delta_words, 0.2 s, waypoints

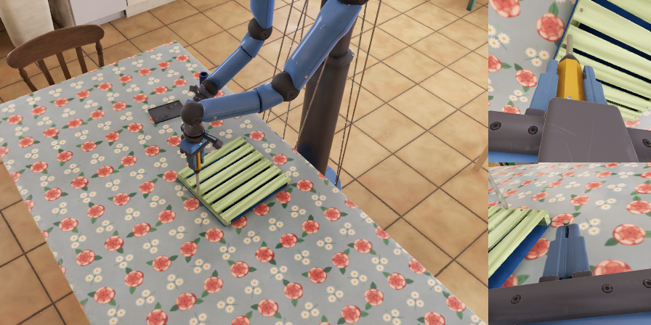R -200 1324 1393, -40 18 -90, -91 0 40, 2. L -133 1229 1121, 0 100 0, 60 0 80, 29. Base. Camera 1414, 2 74 68, 100 -2 0

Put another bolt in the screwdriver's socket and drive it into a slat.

R right 0 tipaway 0 close 2 L left 5 up 21 away 16 tipaway 0 close 28 B500500500
